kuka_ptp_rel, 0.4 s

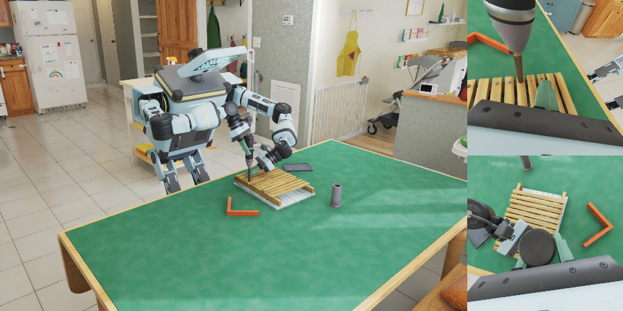R joints 116 21 -83 106 -118 80 -120, 545 1 202, 47 22 -85, 42 -91 0, 36. L joints 102 30 -97 76 -37 59 -93, 504 29 60, -32 -79 -53, -92 39 -1, 0. Torso joints 386. Base. Camera 1716 -1017 804, -73 57 -37, 62 78 0

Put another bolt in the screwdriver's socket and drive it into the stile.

R: PTP_REL {A1 1.72, A2 -0.12, A3 1.28, A4 0.19, A5 1.99, A6 1.46, A7 -0.19}
R: GRIP(26.4)
L: PTP_REL {A1 0.06, A2 0.18, A3 -0.05, A4 0.43, A5 -0.08, A6 -0.24, A7 0.13}
